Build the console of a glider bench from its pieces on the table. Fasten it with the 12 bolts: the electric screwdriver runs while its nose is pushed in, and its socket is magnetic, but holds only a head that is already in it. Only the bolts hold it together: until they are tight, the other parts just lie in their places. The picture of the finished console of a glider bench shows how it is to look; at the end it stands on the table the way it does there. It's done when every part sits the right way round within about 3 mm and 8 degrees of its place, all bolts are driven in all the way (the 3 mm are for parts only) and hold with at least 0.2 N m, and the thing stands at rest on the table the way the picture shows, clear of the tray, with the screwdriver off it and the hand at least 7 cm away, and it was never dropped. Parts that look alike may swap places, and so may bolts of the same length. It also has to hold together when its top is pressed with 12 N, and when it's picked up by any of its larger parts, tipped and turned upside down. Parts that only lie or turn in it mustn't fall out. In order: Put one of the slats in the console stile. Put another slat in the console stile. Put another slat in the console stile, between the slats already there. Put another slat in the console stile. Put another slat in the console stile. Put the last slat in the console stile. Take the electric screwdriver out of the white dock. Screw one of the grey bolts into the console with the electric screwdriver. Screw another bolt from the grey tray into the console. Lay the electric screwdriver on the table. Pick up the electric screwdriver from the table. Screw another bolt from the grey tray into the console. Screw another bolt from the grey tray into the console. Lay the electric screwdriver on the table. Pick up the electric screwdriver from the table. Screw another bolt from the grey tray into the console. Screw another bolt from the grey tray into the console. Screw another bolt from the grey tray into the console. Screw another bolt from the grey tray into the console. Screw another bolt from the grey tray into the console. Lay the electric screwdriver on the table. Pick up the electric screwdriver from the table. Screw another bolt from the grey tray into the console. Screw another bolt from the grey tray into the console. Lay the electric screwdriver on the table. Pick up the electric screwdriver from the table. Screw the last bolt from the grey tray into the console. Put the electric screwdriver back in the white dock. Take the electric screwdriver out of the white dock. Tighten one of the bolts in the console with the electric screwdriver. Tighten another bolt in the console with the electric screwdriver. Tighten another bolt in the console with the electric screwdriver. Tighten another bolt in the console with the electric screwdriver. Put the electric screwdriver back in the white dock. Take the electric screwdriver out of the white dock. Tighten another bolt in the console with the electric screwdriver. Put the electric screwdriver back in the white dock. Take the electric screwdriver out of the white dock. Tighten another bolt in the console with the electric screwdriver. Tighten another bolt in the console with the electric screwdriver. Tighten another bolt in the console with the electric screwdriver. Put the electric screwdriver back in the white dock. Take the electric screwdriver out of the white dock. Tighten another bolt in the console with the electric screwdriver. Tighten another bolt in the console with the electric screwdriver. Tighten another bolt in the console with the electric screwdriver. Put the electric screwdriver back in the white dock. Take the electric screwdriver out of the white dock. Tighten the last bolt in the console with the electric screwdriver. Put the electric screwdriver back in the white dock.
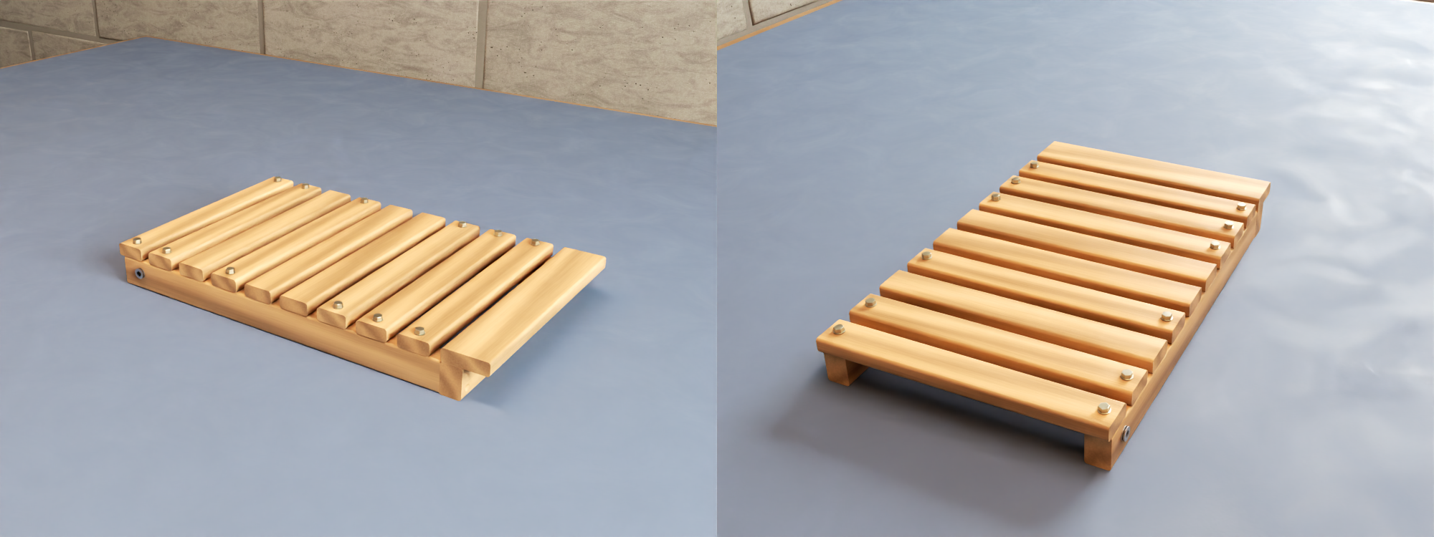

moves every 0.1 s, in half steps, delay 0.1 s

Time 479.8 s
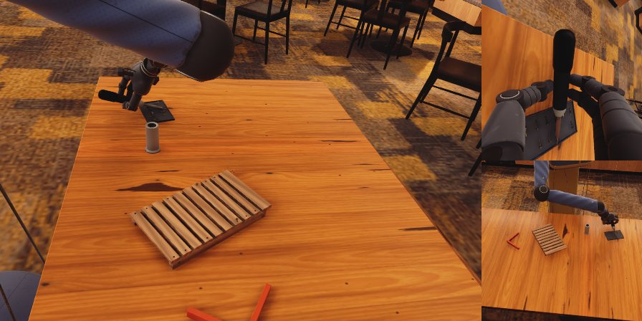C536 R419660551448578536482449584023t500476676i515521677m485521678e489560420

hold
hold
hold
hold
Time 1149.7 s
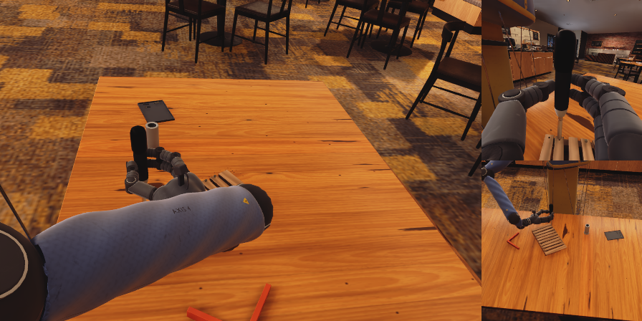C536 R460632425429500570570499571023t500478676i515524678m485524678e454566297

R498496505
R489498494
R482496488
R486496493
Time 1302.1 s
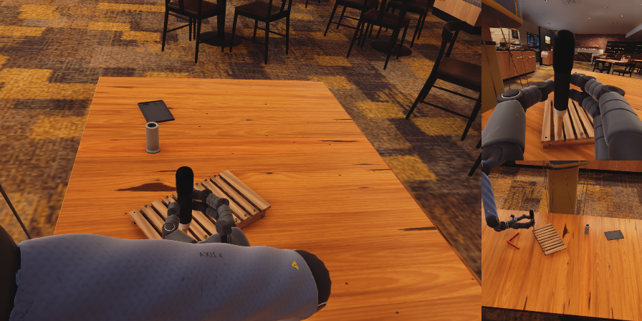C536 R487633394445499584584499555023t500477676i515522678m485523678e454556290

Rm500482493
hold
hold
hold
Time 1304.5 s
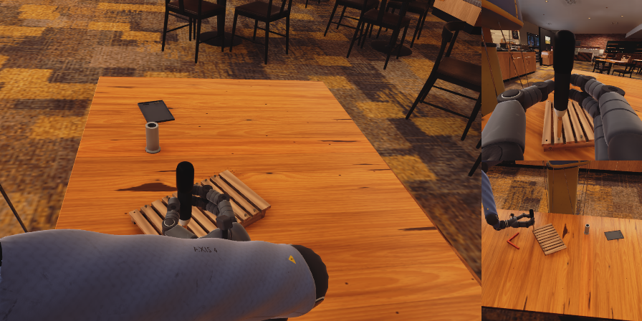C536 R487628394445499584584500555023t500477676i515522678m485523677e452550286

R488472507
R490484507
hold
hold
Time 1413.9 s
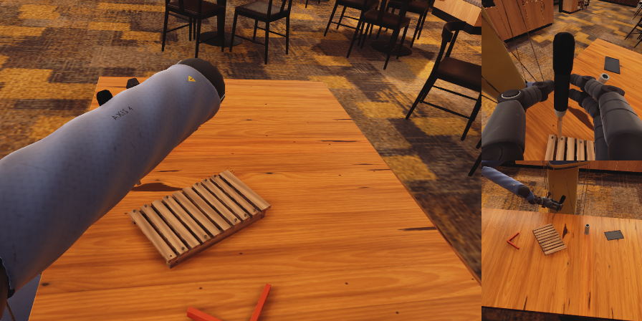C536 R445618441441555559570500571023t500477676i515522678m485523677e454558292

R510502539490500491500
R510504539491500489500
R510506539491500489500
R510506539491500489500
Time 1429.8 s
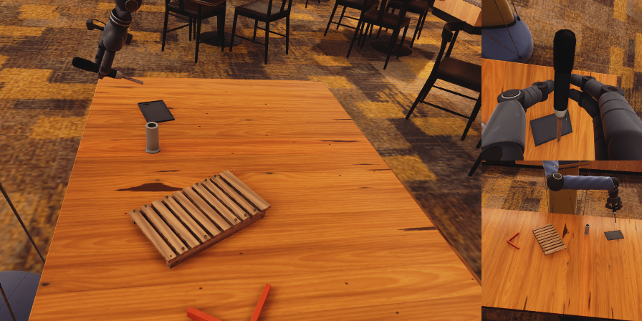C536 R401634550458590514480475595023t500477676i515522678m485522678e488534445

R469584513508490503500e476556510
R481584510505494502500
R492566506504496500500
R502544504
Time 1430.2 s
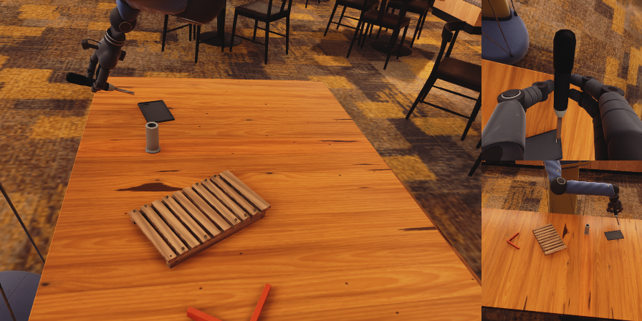C536 R393650553454587515472469591023t500477676i515522678m485522678e482545449

R508522503
hold
hold
hold
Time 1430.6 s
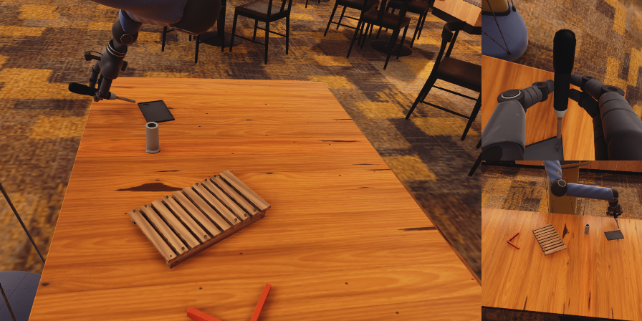C536 R394657554454587516471468590023t500477676i515522678m485522678e481549448

hold
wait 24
R505498502
R518502506501498502500e503492501
R525504509
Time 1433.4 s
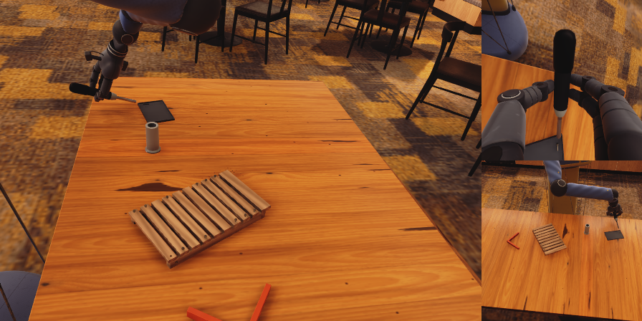C536 R395657554454587516471468590023t500477676i515522678m485522678e481549448

R524506510m500480492
R514506507
hold
Rm500481493
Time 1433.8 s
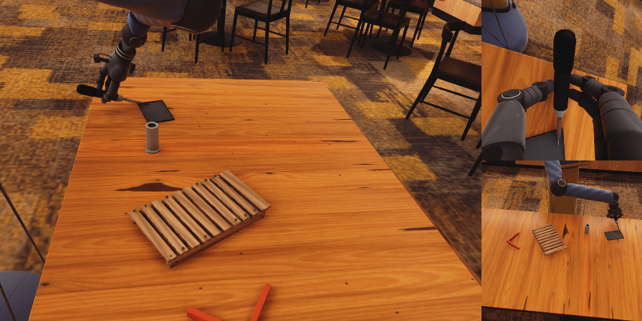C536 R400659556453587516471468590023t500477676i515522678m485522678e481548448

hold
hold
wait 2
R503496503
R509498505
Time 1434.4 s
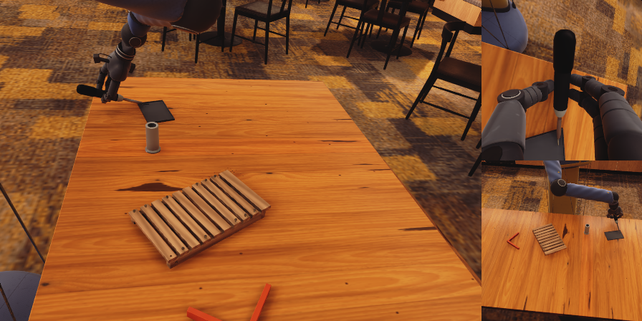C536 R400659556453587516471468590023t500477676i515522678m485522678e481548448

R514498507
R517496510
R520496511
R520496511
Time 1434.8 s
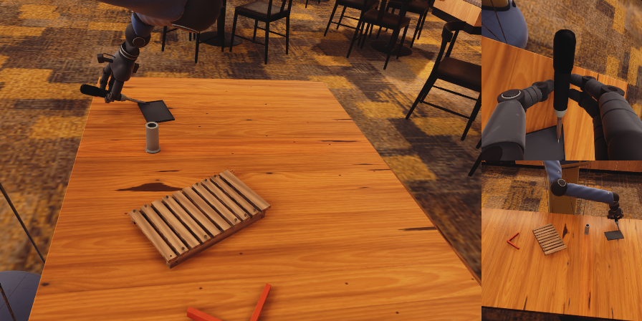C536 R404659558453587516471468590023t500477676i515522678m485522678e481547449

R517496510
R520496511
R520496511
R517496510
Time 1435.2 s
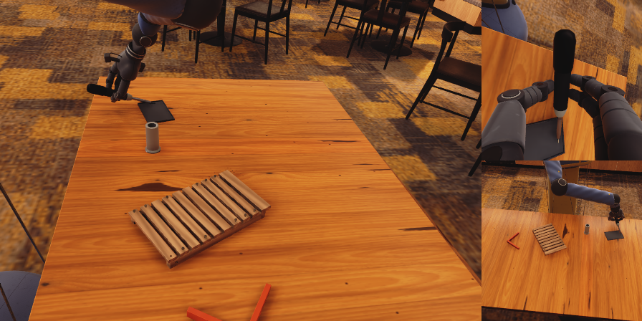C536 R408659560453587516471468590023t500477676i515522678m485522678e481546450

R517496510
R517496508
R505494502e499490507
R487492495
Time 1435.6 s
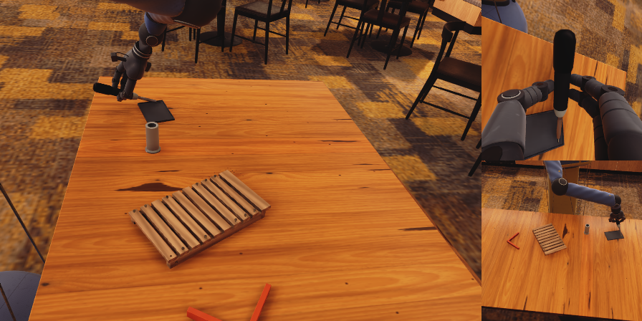C536 R412659562453587516471468590023t500477676i515522678m485522678e481546450

R474488489
R470488487
R478488490
hold
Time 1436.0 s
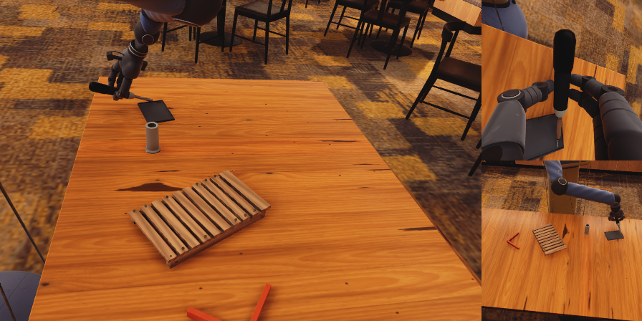C536 R408658560453587516471468590023t500477676i515522678m485522678e481545449

R496496500
hold
R498496501
hold
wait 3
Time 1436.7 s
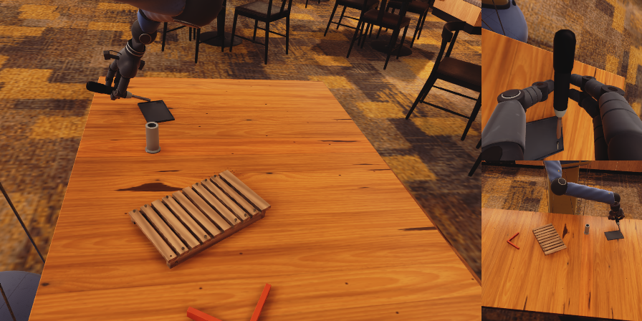C536 R407657559453587516471468590023t500477676i515522678m485522678e481545449

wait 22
R501498502
R509504505
R515508509
R515508511
R512504508
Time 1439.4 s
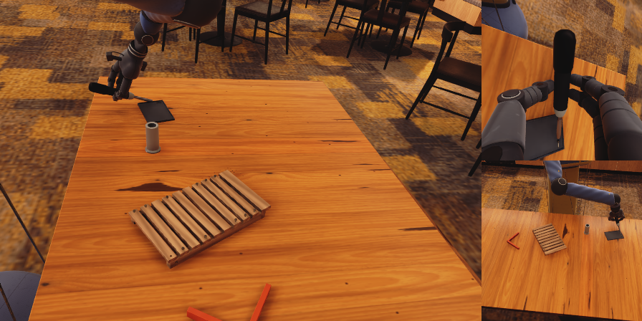C536 R409659560453587516471468590023t500477676i515522678m485522678e481546450

hold
hold
hold
hold
R498498501
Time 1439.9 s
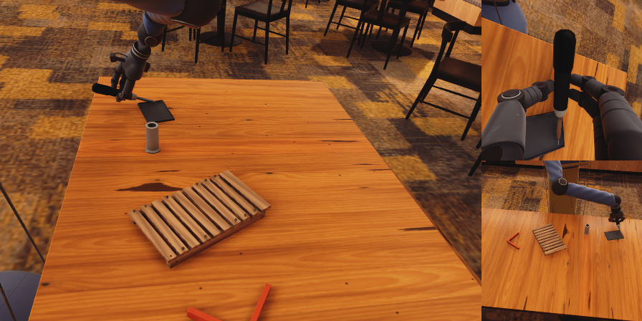C536 R411660561453587516471468590023t500477676i515522678m485522678e481546450

R498498501498498501500
R501496502
R506496504499500498500
R507496506
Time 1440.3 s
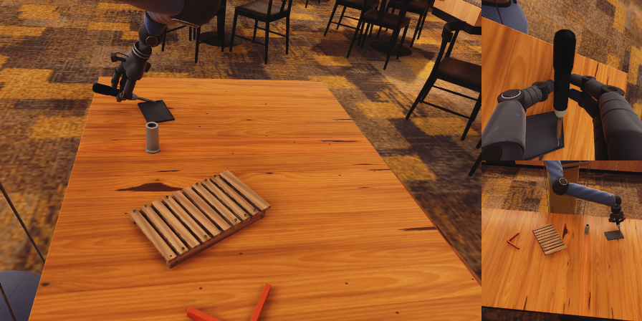C536 R412660562453587515470468590023t500477676i515522678m485522678e480545451

R506498504
R503500503
R501502502
R501500502
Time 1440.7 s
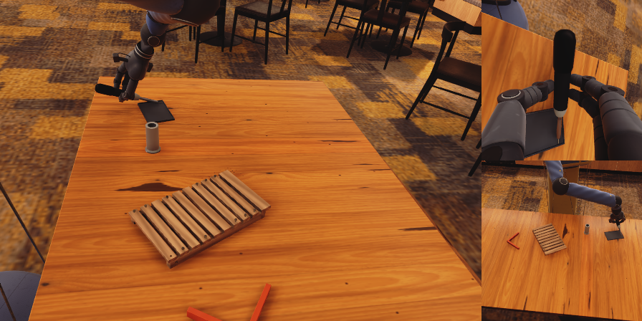C536 R413660562453587515470468590023t500477676i515522678m485522678e480545451

R501498502
hold
hold
hold
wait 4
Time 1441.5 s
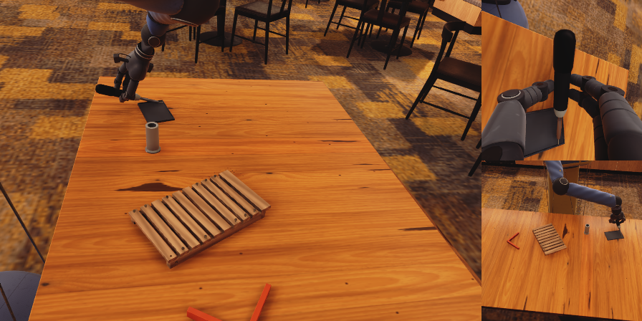C536 R413661562453587515470468590023t500477676i515522678m485522678e480546452

R501496502
hold
hold
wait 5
R495496498
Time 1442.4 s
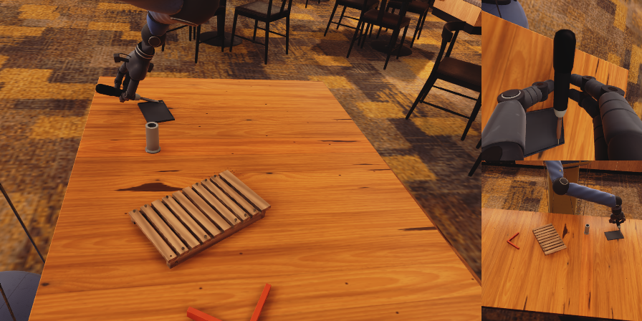C536 R413660563453587515470468590023t500477676i515522678m485522678e480546452

R487494495501500502500
R476492489506502504500e512510477
R471490484510506504500
R477488486513506505500
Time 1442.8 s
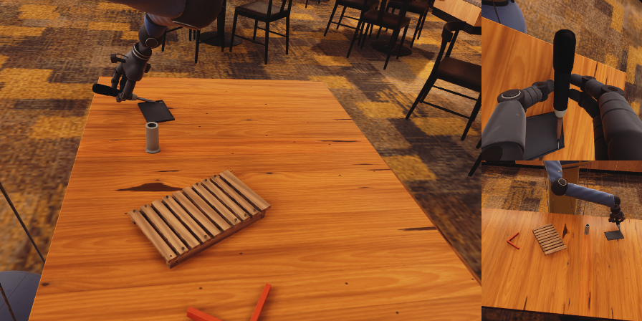C536 R410660560452586519472464589023t500477676i515522678m485522678e482548447

R483488492511504506500
R491494495507504506500
R496498500503502503500
R498498501
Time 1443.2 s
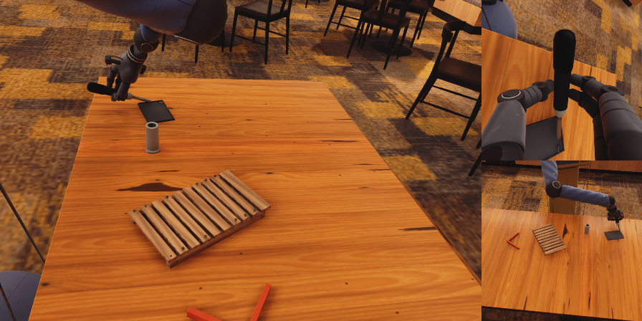C536 R407658559450583526476458588023t500477676i515522678m485522678e484551441

hold
hold
hold
hold
hold
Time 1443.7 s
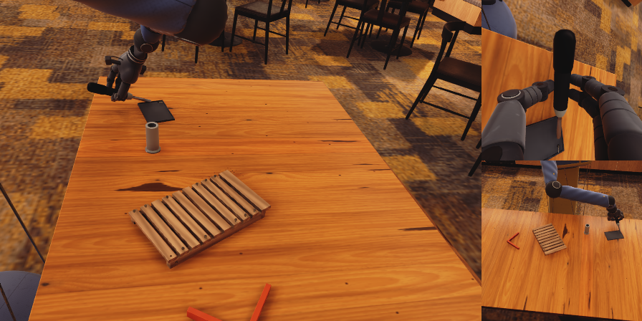C536 R407659559450583526476458588023t500477676i515522678m485522678e484551440

hold
hold
hold
hold
Ri500480493
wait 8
R500496500
R509494505
R517494510499500498500
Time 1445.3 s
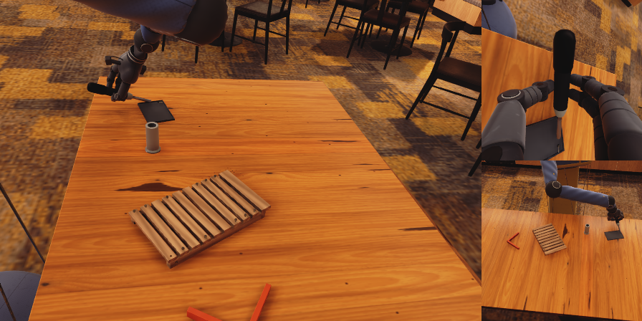C536 R408658559450583526476458588023t500477676i515522678m485522678e484551440

R521500513
R518506512
R509504507
hold
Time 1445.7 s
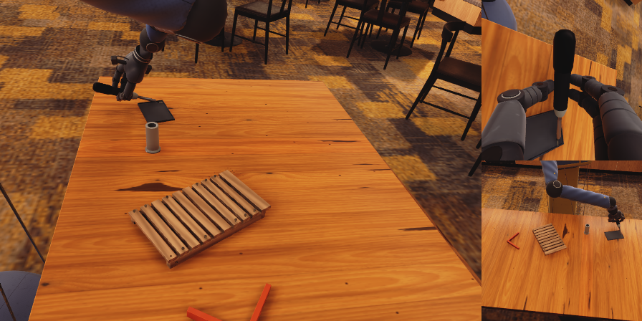C536 R412659562450583525476459588023t500477676i515522678m485522678e484550442

hold
hold
hold
hold
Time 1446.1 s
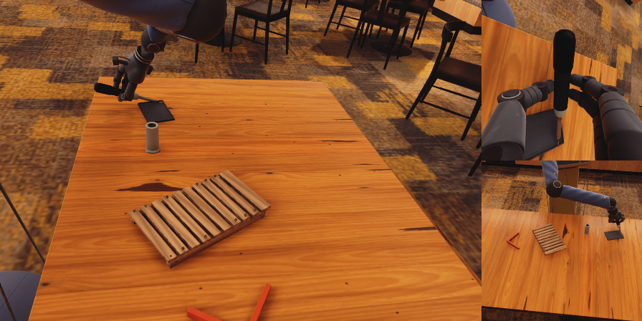C536 R412659562450583525476459588023t500477676i515522678m485522678e484550442

R498498501
R501498502
R501500502
R501502502
R501502502
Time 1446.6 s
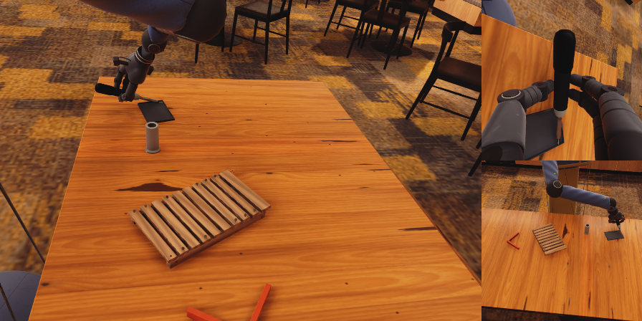C536 R413660562450583525476459588023t500477676i515522678m485522678e483551442

hold
R500498500
hold
hold
hold
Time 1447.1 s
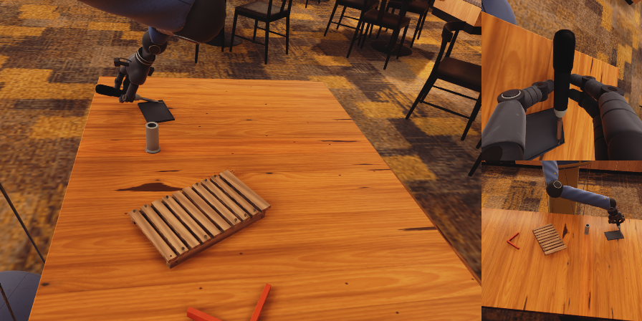C536 R413661562450583525476459588023t500477676i515522678m485522678e483551442

hold
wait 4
R501496502
hold
hold
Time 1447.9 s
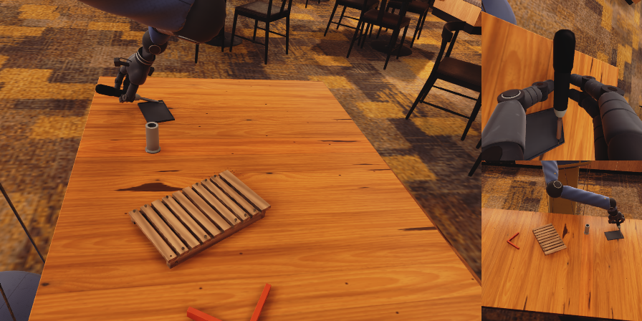C536 R413661562450583525476459588023t500477676i515522678m485522678e483551442

hold
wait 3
R496496500
R490496496
R481492491505502502500e504506483
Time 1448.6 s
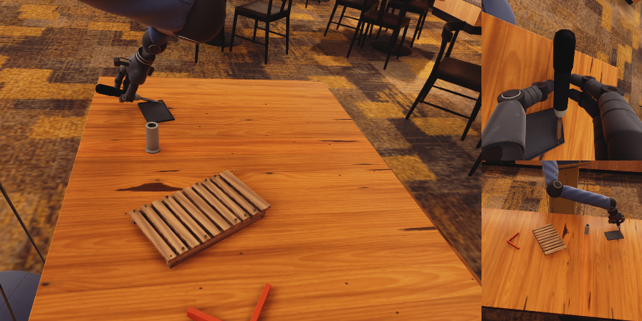C536 R413661562450583525476459588023t500477676i515522678m485522678e483551442

R470490487510504504500
R471490484513506505500
R479492485511506506500
R491492493509504505500
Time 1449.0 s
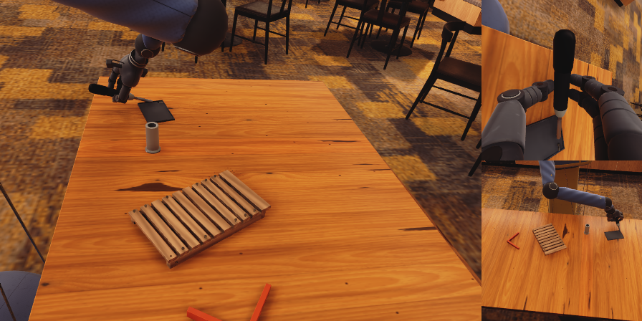C536 R408659559449579533480452585023t500477677i515522678m485522678e485554435

hold
R496498502
hold
hold
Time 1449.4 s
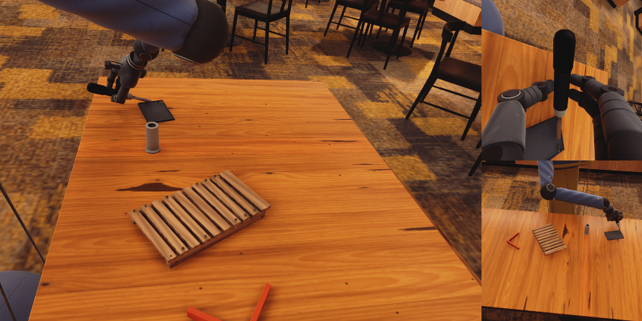C536 R407659559448578536482449584023t500477677i515522678m485522678e485557431

hold
hold
hold
hold
hold
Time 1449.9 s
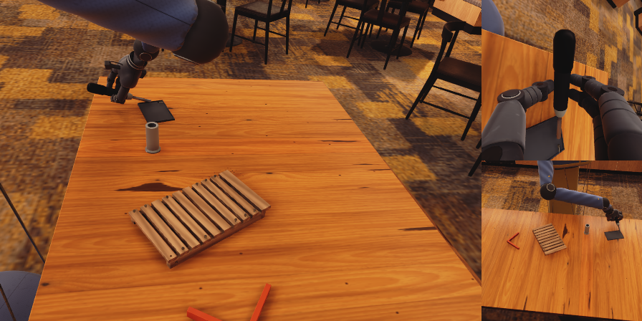C536 R407659559448578536482449584023t500477677i515522678m485522678e485557431

hold
hold
hold
hold
hold
hold
Ri500480492
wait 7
R503496503
R515494509
R521496513
R520504511
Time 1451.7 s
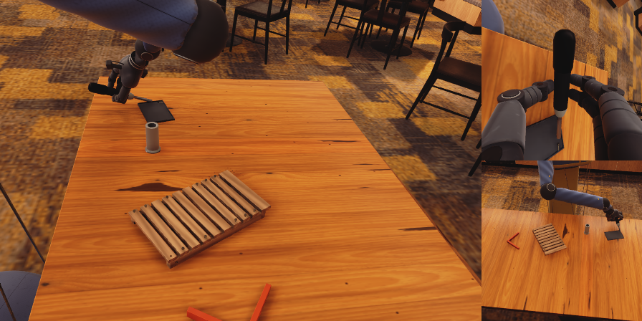C536 R409659560448578536482449584023t500477677i515522678m485522678e485556431

R514508507
hold
hold
hold
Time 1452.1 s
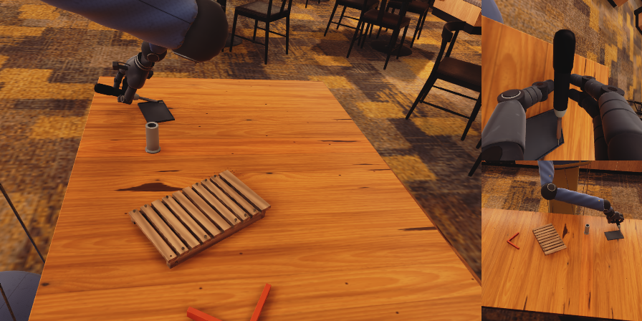C536 R412660562448577536482449584023t500477677i515522678m485522678e485556432

hold
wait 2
R501498502
hold
R501500502
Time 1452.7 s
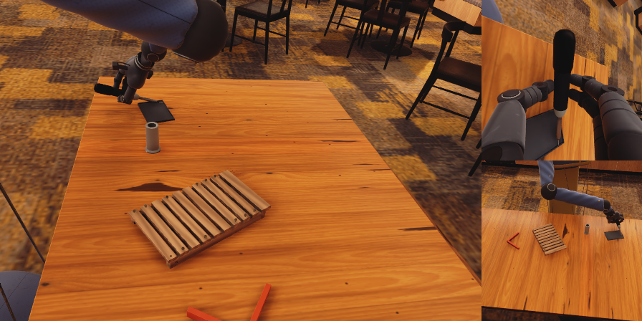C536 R413660562448578536482449584023t500477677i515522678m485522678e485556432

R501502502
R501500502
Re502496504
R500496500
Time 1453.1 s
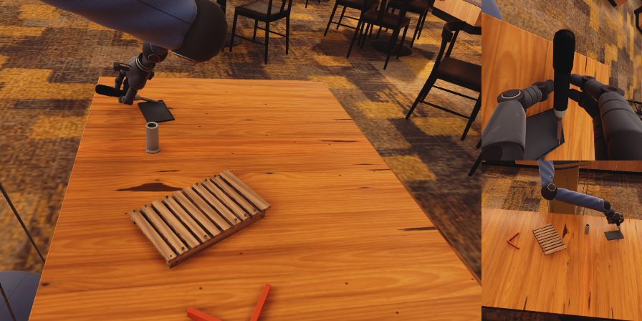C536 R413661562448578536482449584023t500477677i515522678m485522678e485556433

hold
hold
hold
hold
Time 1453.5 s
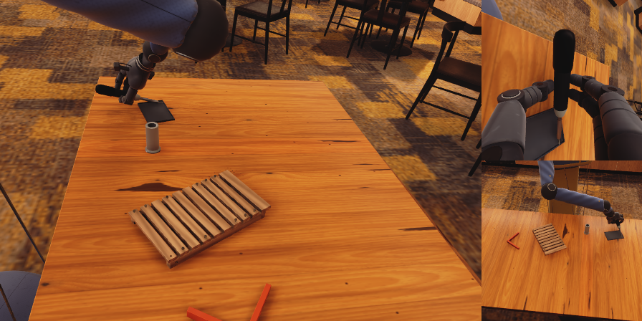C536 R413661562448578536482449584023t500477677i515522678m485522678e485556433

hold
hold
R499496503
hold
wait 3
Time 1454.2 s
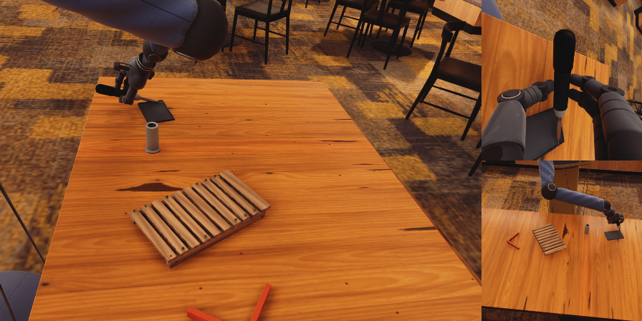C536 R413661562448578536482449584023t500477677i515522678m485522678e485556433

hold
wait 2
R495496498
R486494493503500501500
R475492487506502504500
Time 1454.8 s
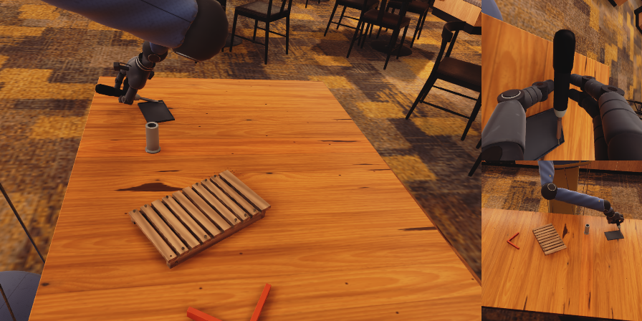C536 R413661562448577536482449584023t500477677i515522678m485522678e485556433

R471490484511506506500
R477490486513506505500
R483492492511504506500t500522491
R492494497506504504500
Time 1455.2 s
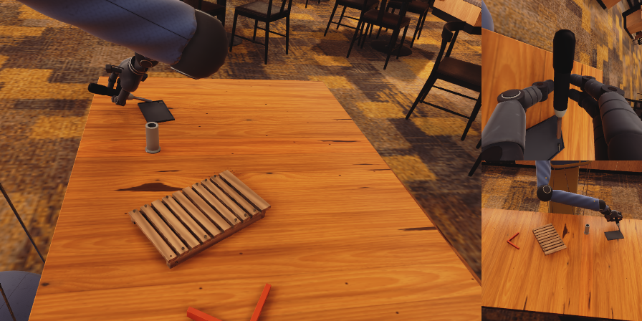C536 R408659559446572544487441580023t500477677i515522678m485522678e486562423

Re502500495
hold
hold
hold
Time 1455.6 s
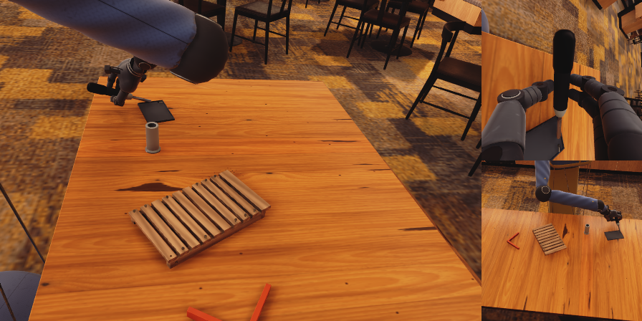C536 R407659559446571545488441580023t500477677i515522678m485522678e486562422

hold
hold
R498498501
hold
hold
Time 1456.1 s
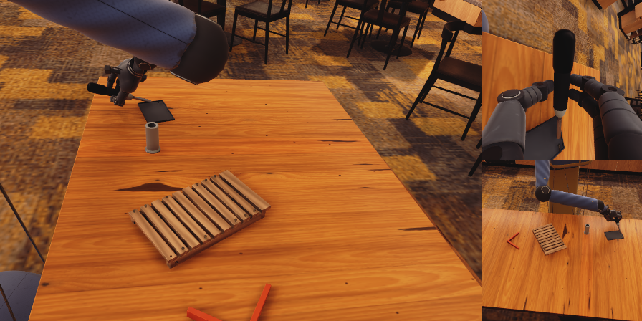C536 R407659559446571545488440579023t500477677i515522678m485522678e486562422

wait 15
R501496502
R511494506
R520494511502498499500
R520502511
